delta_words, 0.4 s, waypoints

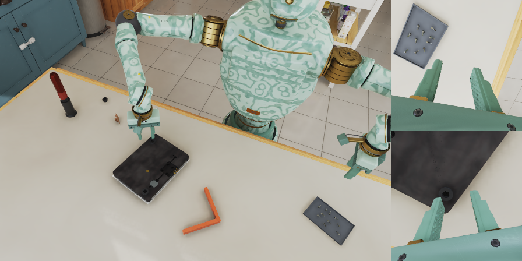R -155 825 637, 0 100 -1, -99 -1 -17, 38. L 528 730 446, 0 100 0, 46 0 89, 41. Base. Camera 1671, 3 78 63, 100 -4 0

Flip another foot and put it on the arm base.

R left 5 down 2 away 99 tipaway 1 ccw 8 L away 1 tipleft 1 B500501500
